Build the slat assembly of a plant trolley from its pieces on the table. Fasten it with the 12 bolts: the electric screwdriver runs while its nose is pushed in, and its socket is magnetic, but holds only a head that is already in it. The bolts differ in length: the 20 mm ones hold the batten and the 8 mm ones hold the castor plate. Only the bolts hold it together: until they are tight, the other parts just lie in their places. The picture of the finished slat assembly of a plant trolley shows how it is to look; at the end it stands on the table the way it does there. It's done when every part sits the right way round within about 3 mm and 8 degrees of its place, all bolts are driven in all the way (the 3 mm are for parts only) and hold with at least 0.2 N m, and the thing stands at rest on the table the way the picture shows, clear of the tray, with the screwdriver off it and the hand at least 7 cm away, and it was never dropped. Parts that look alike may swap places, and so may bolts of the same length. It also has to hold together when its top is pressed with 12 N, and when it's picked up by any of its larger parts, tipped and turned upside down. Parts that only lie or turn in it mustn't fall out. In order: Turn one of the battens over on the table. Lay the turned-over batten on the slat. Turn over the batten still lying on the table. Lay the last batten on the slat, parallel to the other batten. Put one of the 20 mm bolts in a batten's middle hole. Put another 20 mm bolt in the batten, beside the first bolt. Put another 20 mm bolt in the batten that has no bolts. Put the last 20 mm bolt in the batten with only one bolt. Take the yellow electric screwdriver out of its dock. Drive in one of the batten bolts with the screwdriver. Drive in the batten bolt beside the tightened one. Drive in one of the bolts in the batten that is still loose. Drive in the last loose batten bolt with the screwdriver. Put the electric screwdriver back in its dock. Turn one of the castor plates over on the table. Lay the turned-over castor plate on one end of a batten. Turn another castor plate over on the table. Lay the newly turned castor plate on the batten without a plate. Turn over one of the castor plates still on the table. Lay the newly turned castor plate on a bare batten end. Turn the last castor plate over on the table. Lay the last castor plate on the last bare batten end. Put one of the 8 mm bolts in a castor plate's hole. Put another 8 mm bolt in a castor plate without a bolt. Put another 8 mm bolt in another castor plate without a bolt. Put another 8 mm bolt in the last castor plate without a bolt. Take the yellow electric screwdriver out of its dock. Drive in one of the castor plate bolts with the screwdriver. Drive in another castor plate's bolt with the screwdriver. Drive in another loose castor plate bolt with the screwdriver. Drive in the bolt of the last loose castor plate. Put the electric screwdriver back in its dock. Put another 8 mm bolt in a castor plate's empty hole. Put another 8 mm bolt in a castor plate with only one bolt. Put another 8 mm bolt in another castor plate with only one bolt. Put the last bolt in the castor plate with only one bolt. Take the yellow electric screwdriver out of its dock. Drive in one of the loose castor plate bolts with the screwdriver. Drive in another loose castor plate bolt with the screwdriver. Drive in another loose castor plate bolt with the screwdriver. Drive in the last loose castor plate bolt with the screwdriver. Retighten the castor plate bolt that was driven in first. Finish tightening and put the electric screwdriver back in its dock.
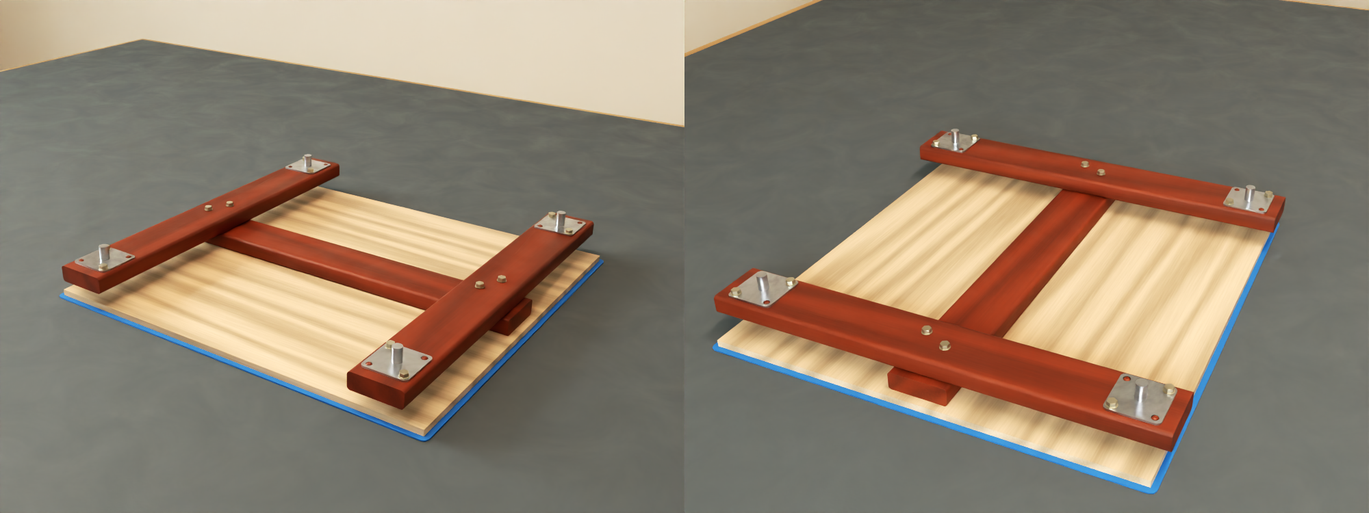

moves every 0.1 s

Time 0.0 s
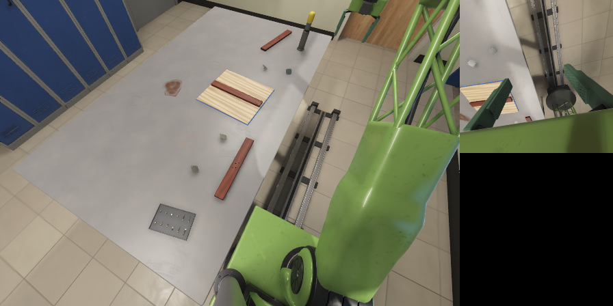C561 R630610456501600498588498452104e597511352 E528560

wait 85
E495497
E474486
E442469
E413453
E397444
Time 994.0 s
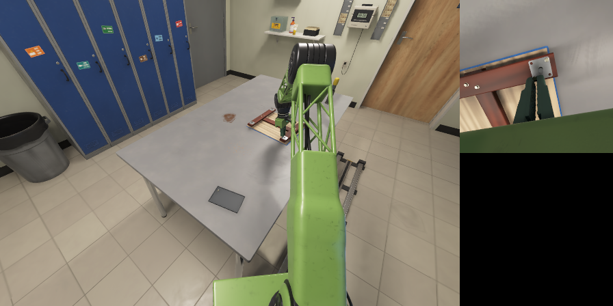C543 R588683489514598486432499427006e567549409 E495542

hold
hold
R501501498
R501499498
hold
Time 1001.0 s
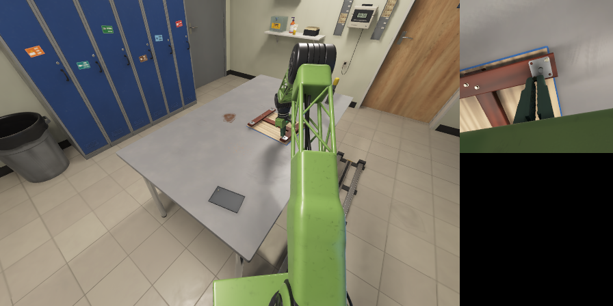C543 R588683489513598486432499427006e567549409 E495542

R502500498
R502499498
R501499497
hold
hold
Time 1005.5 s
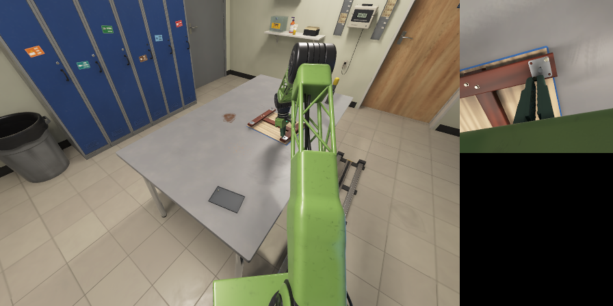C543 R588683489514598486432499427006e567549408 E495542

R500501498
R500502498
R500503498
hold
hold
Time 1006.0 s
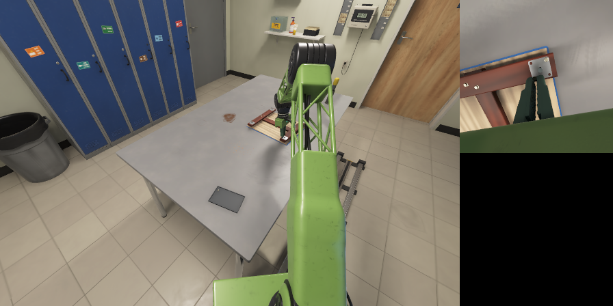C543 R588683489514598486432499427006e567549409 E495542

hold
hold
hold
hold
R500500499
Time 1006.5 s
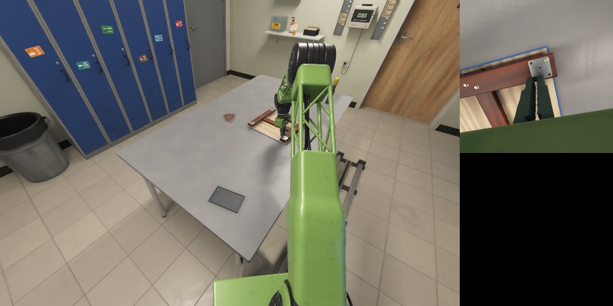C543 R588683489514598486432499427006e567549409 E495542

R500499499
hold
hold
hold
hold
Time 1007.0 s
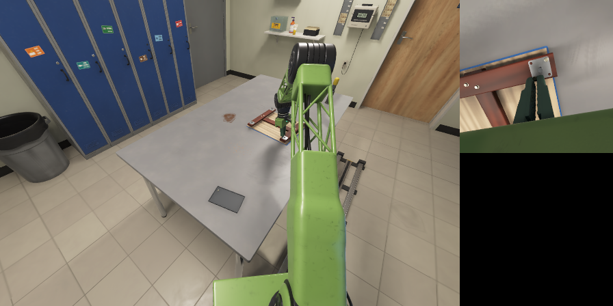C543 R588683489514598485432499427006e567549408 E495542

R500502499
R501503499
hold
hold
hold
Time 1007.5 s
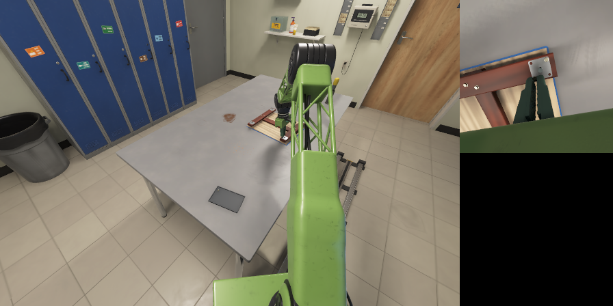C543 R588683489514598485432499427006e567549409 E495542

hold
hold
R500501499
R500499499
R500498499
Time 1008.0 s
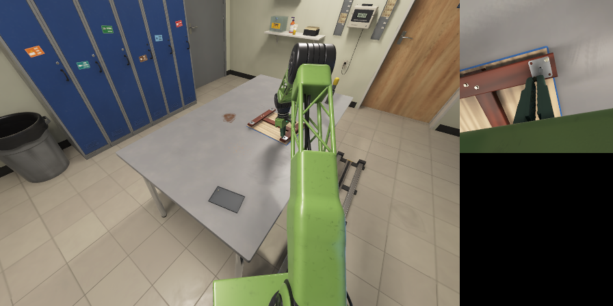C543 R588683489514598485432499427006e567549408 E495542

hold
R500500499
R500501499
R500502499
R500503499
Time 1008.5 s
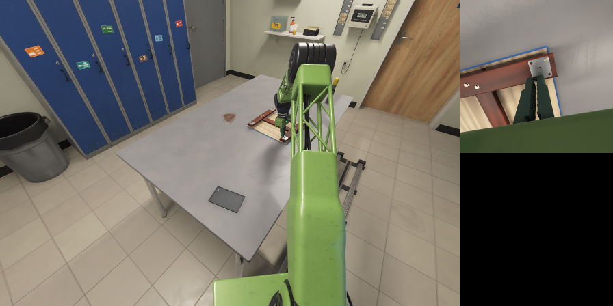C543 R588683489514598485432499427006e567549408 E495542

hold
R500502499
hold
hold
hold
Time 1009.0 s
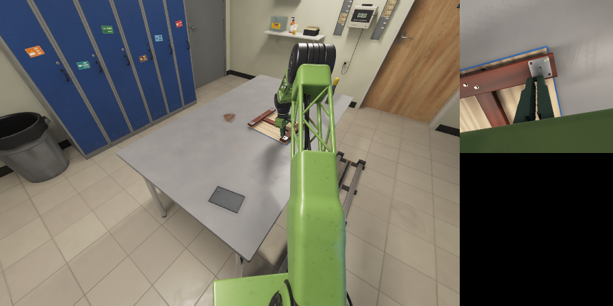C543 R588683489514598485432499427006e567549409 E495542

hold
R500500499
R500499500
R500498500
R500499500
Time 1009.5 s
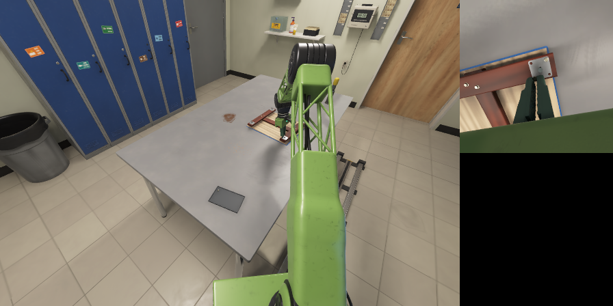C543 R588683489514598485432498427006e567549408 E495542

hold
R500501500
R500503500
R500503500
R500502500
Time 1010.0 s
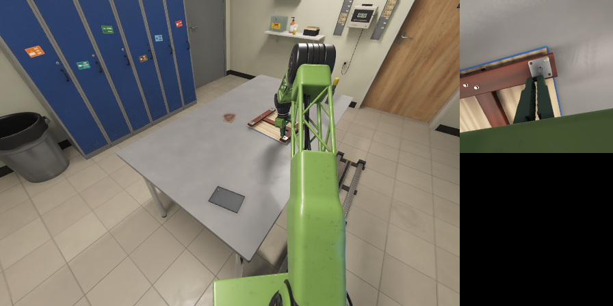C543 R588683489514598485432498427006e567549409 E495542

hold
hold
hold
hold
R500501500
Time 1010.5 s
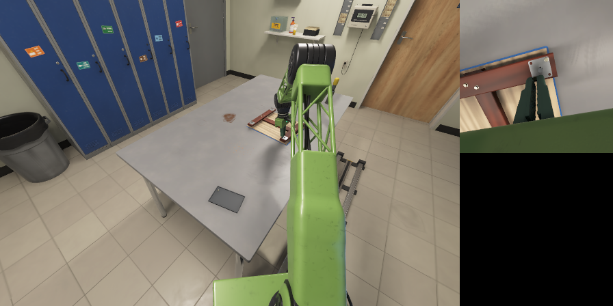C543 R588683489514598485432498427006e567549409 E495542

R499499500
hold
hold
hold
R500501499
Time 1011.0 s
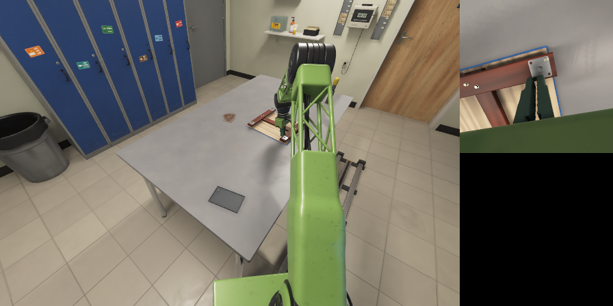C543 R588683489514598485432499427006e567549409 E495542

R500502499
R500503499
hold
hold
hold
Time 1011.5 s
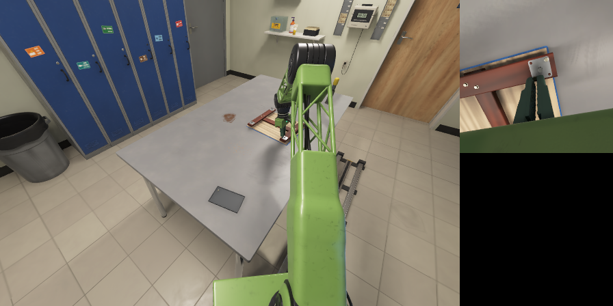C543 R588683489514598485432499427006e567549409 E495542

hold
hold
hold
R499500499
R499499499
